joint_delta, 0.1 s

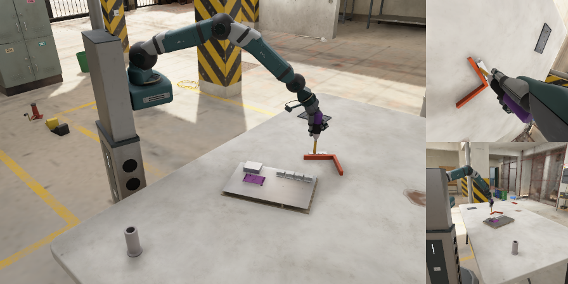R joints 38 65 69 9 -106, 622 -492 145, 13 -84 -53, 63 48 -61, 0, tips 71 93 78, 22 50 86, 5 42 73. Torso joints 716. Base. Camera -382 -1406 815, 41 78 -48, 87 -49 -4

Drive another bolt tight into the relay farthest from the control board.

R501503493504499500t493503501i500498495m500502494 B500500500
